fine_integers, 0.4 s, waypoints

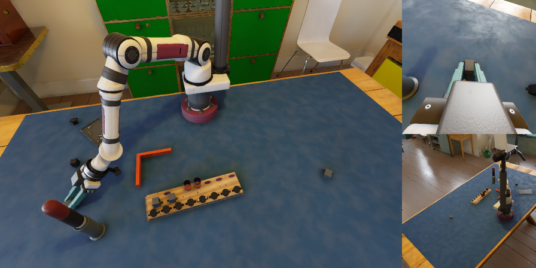R 361 -494 17, 30 -73 -61, -92 -38 0, 25. Camera 654 -95 614, -63 9 -77, 18 98 -3
36112,-49403,1708,20354,-13537,10011,2529

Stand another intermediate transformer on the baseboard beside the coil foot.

36229,-49065,3128,20514,-13385,9785,0
